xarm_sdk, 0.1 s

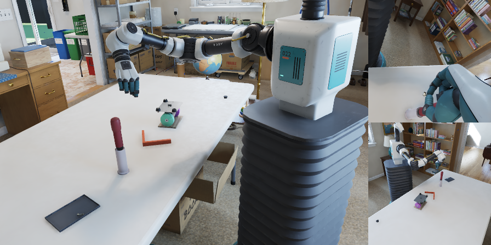R 393 -447 294, 1 2 -100, 23 97 2, 0, tips 18 38 106, 19 52 108, 6 45 63, -11 43 56, -22 42 51. Base. Camera 854 524 682, -52 -74 -43, -81 59 -4
arm.set_servo_cartesian([393.0, -447.5, 294.0, 178.7, 0.3, 166.8])
arm.set_gripper_position(0)
arm.move_thumb(18.0, 38.2, 106.1)
arm.move_index(19.1, 51.7, 108.0)
arm.move_middle(6.1, 44.7, 63.1)
arm.move_ring(-10.5, 42.6, 56.3)
arm.move_little(-21.7, 41.7, 51.3)
base.move(0.0, 0.0, 0.0)

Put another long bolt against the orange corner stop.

arm.set_servo_cartesian([393.1, -447.1, 294.0, 178.7, 0.3, 166.8])
arm.move_thumb(18.0, 42.9, 103.7)
arm.move_index(19.6, 46.6, 104.7)
arm.move_middle(6.0, 44.4, 63.7)
arm.move_ring(-10.8, 42.9, 55.9)
arm.move_little(-20.8, 41.0, 51.7)
base.move(-43.8, -18.2, 0.0)
